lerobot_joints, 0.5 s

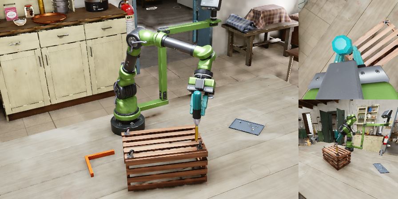R joints -5 21 29 81 -74 90 60, 485 99 300, 42 -43 -80, -71 -70 0, 29. Camera 1514 -548 981, -81 36 -46, 42 90 -4
{"j1.pos": -4.8, "j2.pos": 20.9, "j3.pos": 28.7, "j4.pos": 80.9, "j5.pos": -74.0, "j6.pos": 90.1, "j7.pos": 59.9, "grip.pos": 31}

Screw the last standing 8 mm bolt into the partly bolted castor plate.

{"j1.pos": -4.6, "j2.pos": 21.1, "j3.pos": 28.7, "j4.pos": 83.0, "j5.pos": -73.7, "j6.pos": 87.9, "j7.pos": 62.2, "grip.pos": 0}
